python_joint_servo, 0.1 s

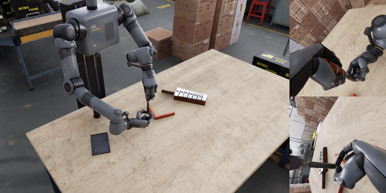R joints 15 16 -5 72 96 -71 26, 547 -76 93, -32 94 8, 82 32 -47, 0, tips 18 40 107, 25 54 109, 6 44 66, -13 42 58. L joints 40 12 -46 101 21 -85 34, 552 -82 217, -4 2 -100, -87 50 4, 21, tips 17 -27 124, 25 -64 124, 6 -65 124, -14 -43 56. Torso joints 703. Base. Camera 1245 -891 991, -53 60 -59, 75 66 -1
right.servo_j([0.268, 0.280, -0.088, 1.254, 1.670, -1.240, 0.450])
right.gripper.move(0.000)
right.move_thumb(0.018, 0.040, 0.107)
right.move_index(0.025, 0.054, 0.109)
right.move_middle(0.006, 0.044, 0.066)
right.move_ring(-0.013, 0.042, 0.058)
left.servo_j([0.694, 0.213, -0.803, 1.767, 0.365, -1.485, 0.587])
left.gripper.move(0.021)
left.move_thumb(0.017, -0.027, 0.124)
left.move_index(0.025, -0.064, 0.124)
left.move_middle(0.006, -0.065, 0.124)
left.move_ring(-0.014, -0.043, 0.056)
torso.move(0.703)
base.move(0.000, 0.000, 0.000)

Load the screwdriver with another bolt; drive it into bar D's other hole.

right.servo_j([0.266, 0.280, -0.088, 1.257, 1.669, -1.239, 0.451])
right.move_thumb(0.019, 0.042, 0.106)
right.move_index(0.025, 0.050, 0.106)
right.move_ring(-0.014, 0.042, 0.059)
left.servo_j([0.694, 0.205, -0.812, 1.763, 0.333, -1.497, 0.621])
left.gripper.move(0.006)
left.move_thumb(0.021, -0.059, 0.111)
left.move_index(0.025, -0.050, 0.120)
left.move_middle(0.005, -0.048, 0.117)
left.move_ring(-0.013, -0.042, 0.056)
